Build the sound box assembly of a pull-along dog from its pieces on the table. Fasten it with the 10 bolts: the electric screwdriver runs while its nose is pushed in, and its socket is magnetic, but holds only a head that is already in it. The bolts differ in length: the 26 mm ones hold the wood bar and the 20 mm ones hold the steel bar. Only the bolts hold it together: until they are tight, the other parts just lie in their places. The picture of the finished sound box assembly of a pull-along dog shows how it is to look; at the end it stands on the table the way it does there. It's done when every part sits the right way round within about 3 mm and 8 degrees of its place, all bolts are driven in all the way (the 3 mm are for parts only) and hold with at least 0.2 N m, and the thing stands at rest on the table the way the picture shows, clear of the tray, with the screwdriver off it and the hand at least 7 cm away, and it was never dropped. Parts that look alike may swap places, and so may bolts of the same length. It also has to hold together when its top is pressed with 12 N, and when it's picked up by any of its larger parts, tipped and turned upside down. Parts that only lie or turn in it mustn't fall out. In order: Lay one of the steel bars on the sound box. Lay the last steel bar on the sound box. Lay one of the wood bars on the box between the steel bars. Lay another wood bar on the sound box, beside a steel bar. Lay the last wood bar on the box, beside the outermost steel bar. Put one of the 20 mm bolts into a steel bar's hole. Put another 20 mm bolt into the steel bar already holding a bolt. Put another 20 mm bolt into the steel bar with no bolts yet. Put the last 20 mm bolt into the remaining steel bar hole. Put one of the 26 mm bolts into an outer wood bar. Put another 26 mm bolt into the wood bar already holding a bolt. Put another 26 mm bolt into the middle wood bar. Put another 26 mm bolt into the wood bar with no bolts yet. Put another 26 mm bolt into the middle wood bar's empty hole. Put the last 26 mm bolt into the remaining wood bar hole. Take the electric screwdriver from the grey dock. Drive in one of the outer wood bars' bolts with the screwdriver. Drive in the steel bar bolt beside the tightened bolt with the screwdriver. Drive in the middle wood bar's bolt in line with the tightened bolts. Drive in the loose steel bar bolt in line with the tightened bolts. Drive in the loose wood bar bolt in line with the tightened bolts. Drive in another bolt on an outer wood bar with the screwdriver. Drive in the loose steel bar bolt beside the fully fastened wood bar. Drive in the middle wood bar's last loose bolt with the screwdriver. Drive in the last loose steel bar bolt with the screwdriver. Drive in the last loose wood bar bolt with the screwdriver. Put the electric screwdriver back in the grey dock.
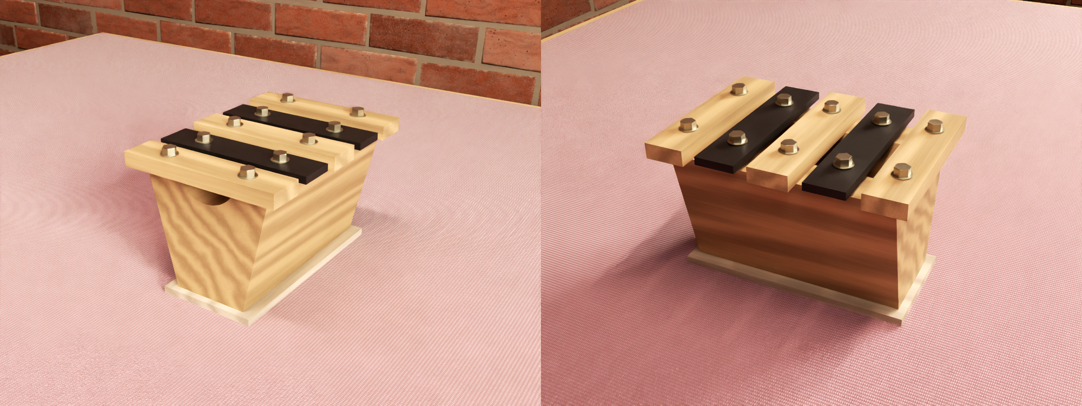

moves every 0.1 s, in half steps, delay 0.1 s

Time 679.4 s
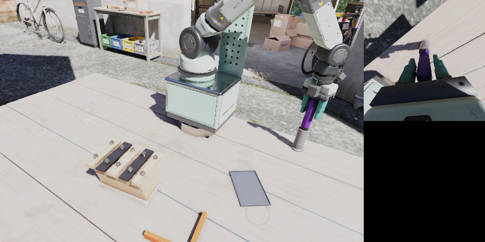C532 R628610442500600501555500417045e572491441

hold
hold
R500500500500500500460
R500500500500500500460
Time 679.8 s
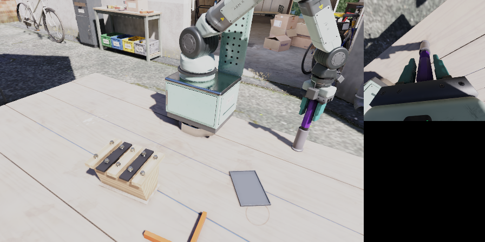C532 R627612442501600500555500417045e573492441

R500500500500500500460
R500500500500500500490
R500500500500500502490
R500500500500500502490
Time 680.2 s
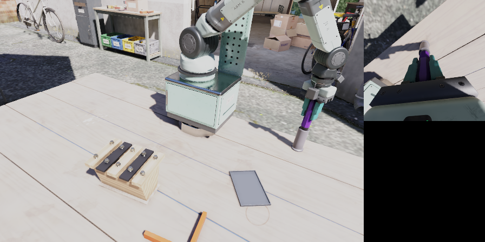C532 R628612442501600500555500417028e573492441

hold
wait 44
R498498500
R498494500
R500484498
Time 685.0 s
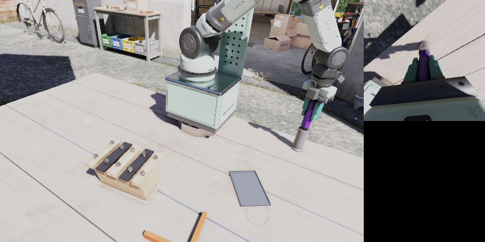C532 R628612442500600500555500417028e573492441

R500470498
R502456500
R502446502
R502444500
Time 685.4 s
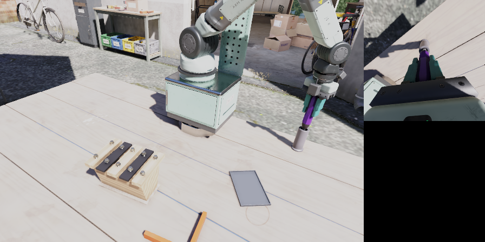C532 R628607442500600500555500417028e570490442

R500442500
R498444500e470478507
R500444502
R500444498
